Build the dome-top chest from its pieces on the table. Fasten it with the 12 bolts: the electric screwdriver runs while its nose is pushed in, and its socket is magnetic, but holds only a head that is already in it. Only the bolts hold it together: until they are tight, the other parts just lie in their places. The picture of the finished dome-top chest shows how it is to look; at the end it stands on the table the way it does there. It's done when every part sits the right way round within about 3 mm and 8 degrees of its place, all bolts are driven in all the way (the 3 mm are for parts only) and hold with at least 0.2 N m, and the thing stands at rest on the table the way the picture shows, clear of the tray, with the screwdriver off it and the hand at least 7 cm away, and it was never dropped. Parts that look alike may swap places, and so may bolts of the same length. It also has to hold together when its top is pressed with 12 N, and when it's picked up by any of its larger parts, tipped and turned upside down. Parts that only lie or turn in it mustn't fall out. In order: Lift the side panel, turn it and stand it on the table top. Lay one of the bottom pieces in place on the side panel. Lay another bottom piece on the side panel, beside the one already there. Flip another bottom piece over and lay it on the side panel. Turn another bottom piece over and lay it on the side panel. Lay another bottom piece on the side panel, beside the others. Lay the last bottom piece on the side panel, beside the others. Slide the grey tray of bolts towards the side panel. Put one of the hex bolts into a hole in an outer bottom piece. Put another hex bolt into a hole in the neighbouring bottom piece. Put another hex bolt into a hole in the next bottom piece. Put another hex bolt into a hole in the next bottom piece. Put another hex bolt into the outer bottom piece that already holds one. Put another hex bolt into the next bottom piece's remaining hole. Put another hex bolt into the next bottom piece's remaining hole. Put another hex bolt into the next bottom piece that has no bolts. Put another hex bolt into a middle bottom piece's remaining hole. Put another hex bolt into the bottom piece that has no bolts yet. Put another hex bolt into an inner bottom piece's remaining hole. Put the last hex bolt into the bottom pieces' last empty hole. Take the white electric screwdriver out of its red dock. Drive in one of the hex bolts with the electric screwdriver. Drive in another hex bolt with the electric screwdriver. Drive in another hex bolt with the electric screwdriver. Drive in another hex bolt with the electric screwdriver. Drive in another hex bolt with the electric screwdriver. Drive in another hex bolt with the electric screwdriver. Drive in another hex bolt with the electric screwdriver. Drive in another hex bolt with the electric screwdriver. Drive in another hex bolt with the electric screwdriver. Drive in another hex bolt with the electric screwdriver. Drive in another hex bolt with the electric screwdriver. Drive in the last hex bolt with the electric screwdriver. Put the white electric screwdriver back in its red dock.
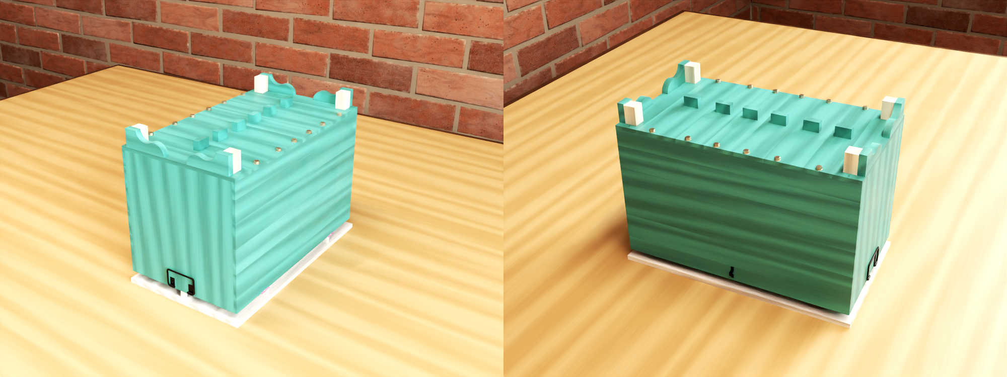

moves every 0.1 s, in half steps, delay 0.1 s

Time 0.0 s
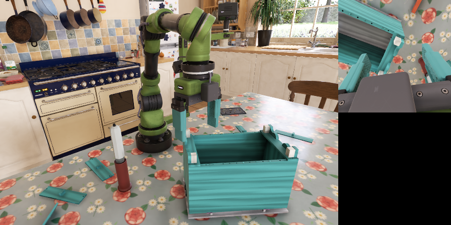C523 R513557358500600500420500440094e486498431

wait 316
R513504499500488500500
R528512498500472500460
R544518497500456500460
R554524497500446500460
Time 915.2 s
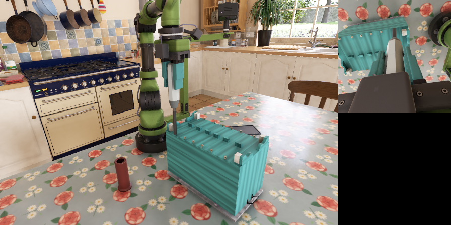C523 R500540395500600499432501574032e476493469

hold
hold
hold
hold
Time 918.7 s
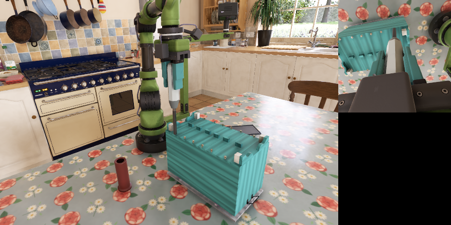C523 R500540395500600499433501574032e476493469

hold
hold
hold
hold
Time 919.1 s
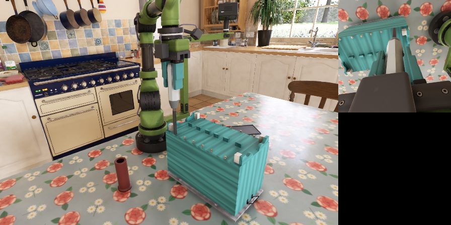C523 R500540395500600499433501574032e476493469

hold
hold
hold
hold
hold
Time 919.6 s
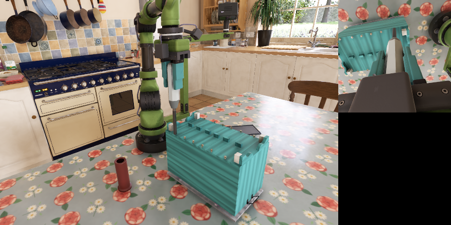C523 R500540395500600499433501574032e476493469

hold
hold
hold
hold
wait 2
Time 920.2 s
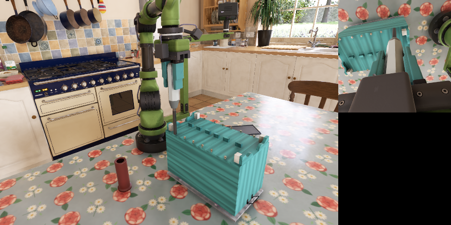C523 R500540395500600499433501574032e476493469

hold
hold
hold
hold
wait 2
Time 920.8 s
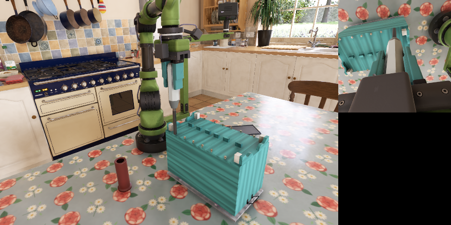C523 R500540395500600499433501574032e476493469

hold
hold
hold
hold
hold
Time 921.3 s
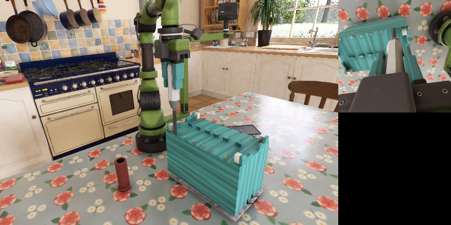C523 R500540395500600499433501574032e476493469

hold
hold
hold
hold
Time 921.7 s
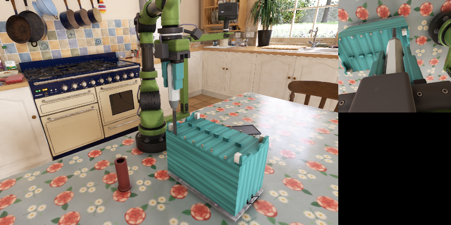C523 R500540395500600499433501574032e476493469

hold
hold
hold
hold
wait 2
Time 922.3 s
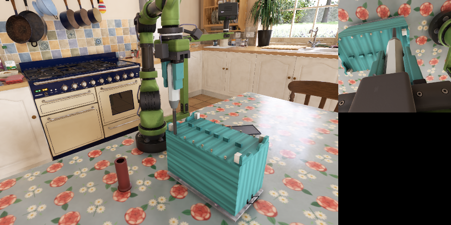C523 R500540395500600499433501574032e476493469

hold
hold
hold
hold
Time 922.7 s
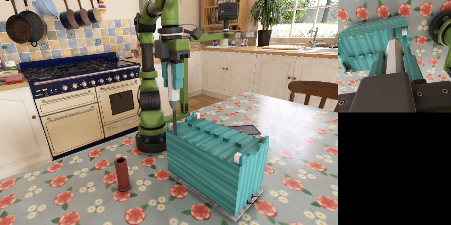C523 R500540395500600499433501574032e476493469

hold
hold
hold
hold
hold
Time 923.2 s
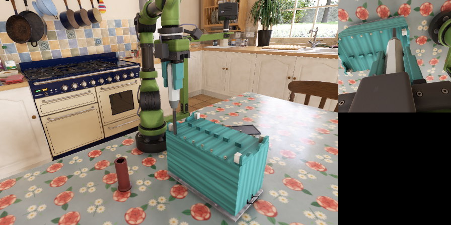C523 R500540395500600499433501574032e476493469

hold
hold
hold
R500504500
R500490500
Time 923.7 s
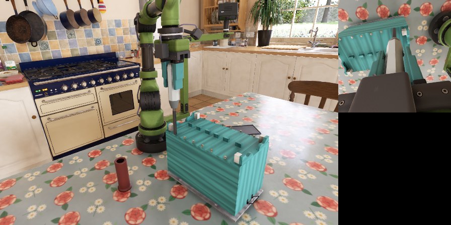C523 R500540395500600499433501574032e476493469

R504476495
R519476477
R534480460
R533494462
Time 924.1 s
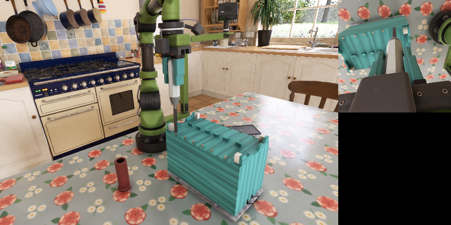C523 R502536393501600499433501574032e477493466

R523502472
R513506485
R506508495
R502508501
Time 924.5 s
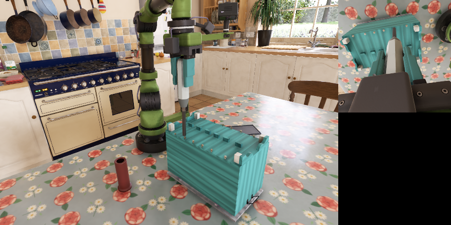C523 R507536387501600500433501574032e477492458

hold
R500504500
R500508500
R500510500
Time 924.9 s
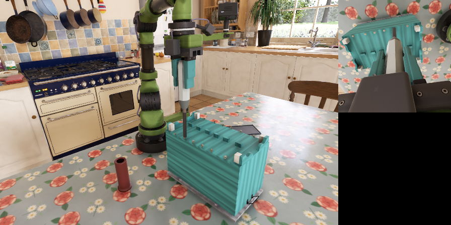C523 R507537387501600499433501574032e477492458

R500512500
R500512500
R501510498
hold
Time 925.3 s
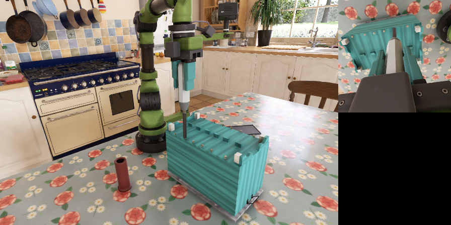C523 R507538387500600499433501574032e477492459

hold
R500508500
hold
hold
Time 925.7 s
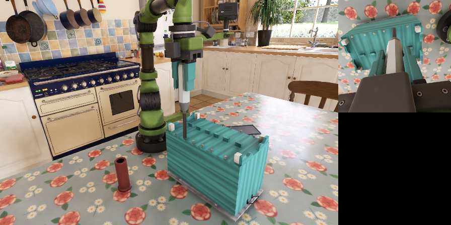C523 R507539387500600500433501574032e477492458

hold
hold
R500508500
hold
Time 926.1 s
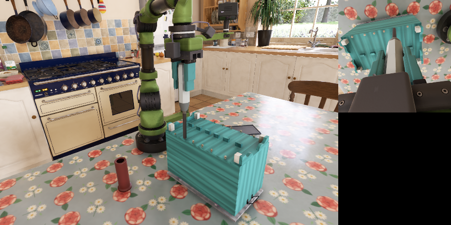C523 R507539387500600499433501574032e477492458

hold
R500508500
hold
hold
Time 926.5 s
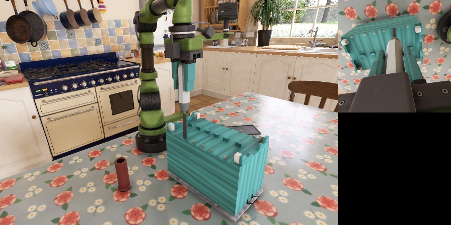C523 R507539387500600499433501574032e477492458

hold
R500508500
hold
hold
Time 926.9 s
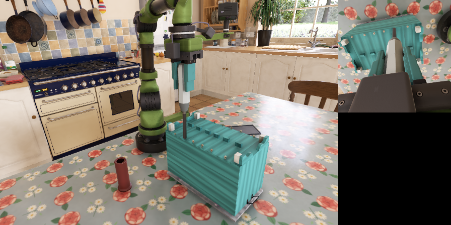C523 R507539387500600499433501574032e477492458

R500508500
hold
hold
R500508500
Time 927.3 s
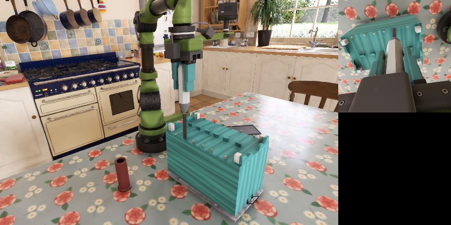C523 R507539387500600499433501574032e477492458

hold
hold
R501508498
hold
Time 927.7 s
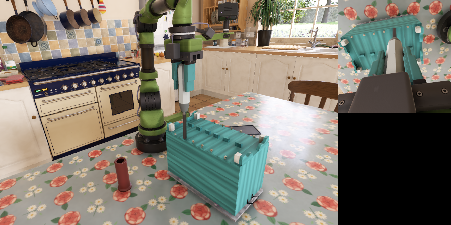C523 R507539387500600499433501574032e477492459

R500508500
hold
R500508500
hold
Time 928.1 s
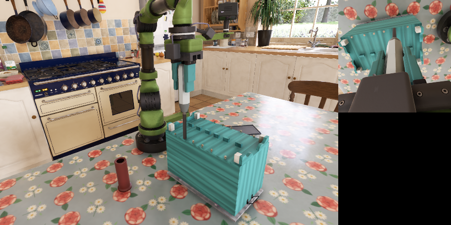C523 R507539387500600500433501574032e477492458

hold
hold
R500508500
hold
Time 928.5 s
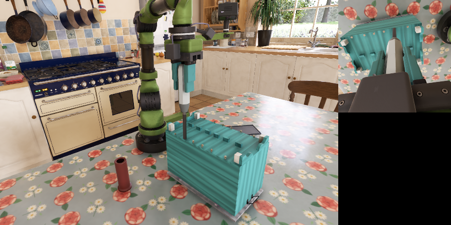C523 R507540387500600500433501574032e477492458

hold
hold
hold
hold
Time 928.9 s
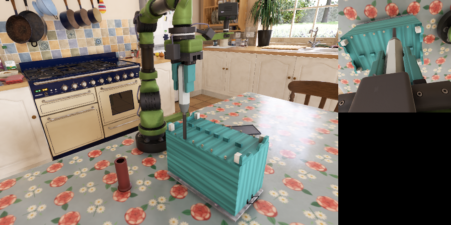C523 R507540387500600499433501574032e477492458

hold
hold
hold
hold
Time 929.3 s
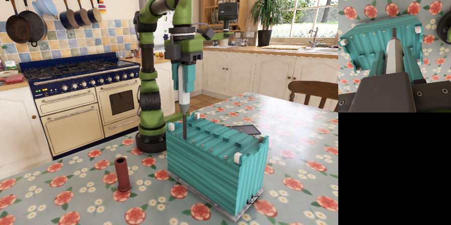C523 R507540387500600499433501574032e477492458

hold
hold
hold
hold
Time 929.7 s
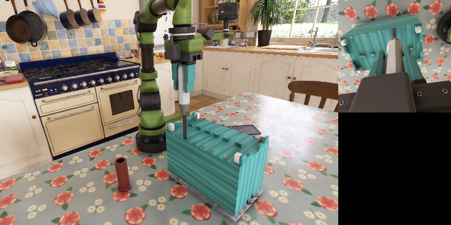C523 R507540387500600499433501574032e477492458

hold
hold
hold
hold
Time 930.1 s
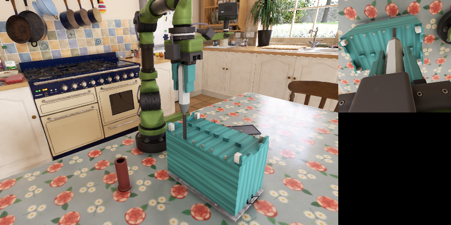C523 R507540387500600499433501574032e477492458

hold
hold
hold
hold
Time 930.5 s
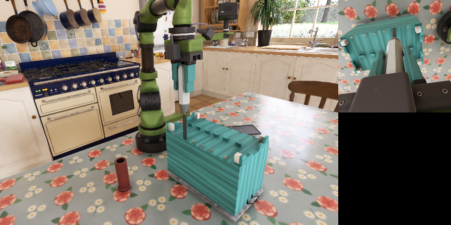C523 R507540387500600499433501574032e477492458

hold
hold
hold
hold
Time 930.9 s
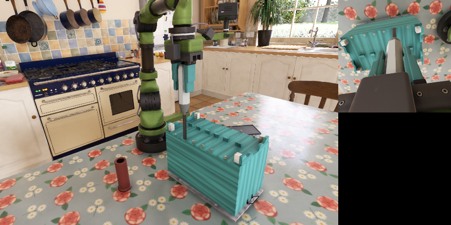C523 R507540387500600499433501574032e477492458

hold
hold
hold
hold
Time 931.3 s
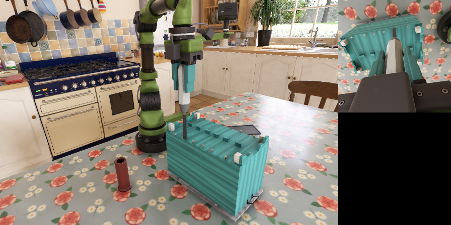C523 R507540387500600499433501574032e477492458

hold
hold
hold
hold
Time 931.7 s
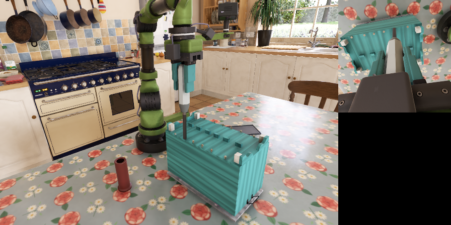C523 R507540387500600499433501574032e477492459

hold
hold
hold
hold
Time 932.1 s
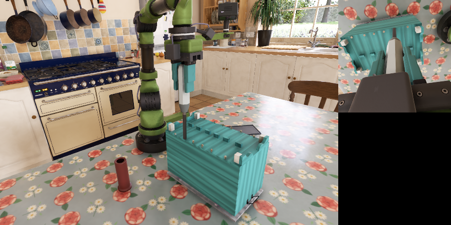C523 R507540387500600499433501574032e477492459

hold
hold
hold
hold
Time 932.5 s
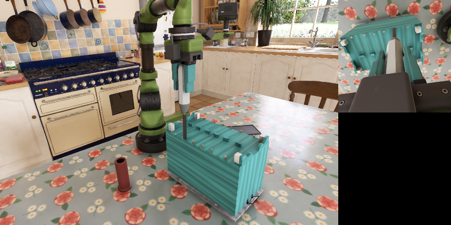C523 R507540387500600499433501574032e477492459

hold
hold
hold
R500498500
R503484500
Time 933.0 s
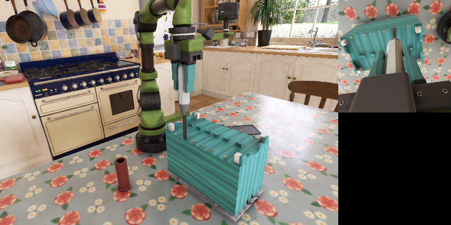C523 R507540387500600499433501574032e477492459

R510478490
R523474475
R526484467
R523496472
